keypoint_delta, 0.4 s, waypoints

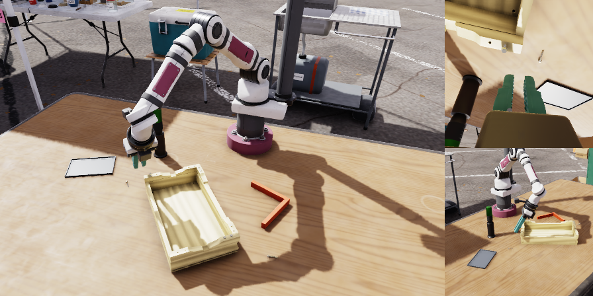R -231 593 788, -22 87 44, -88 3 -48, 12. Camera 688, 1 56 83, 100 -2 0

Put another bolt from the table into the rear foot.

R434503580566530372566529372
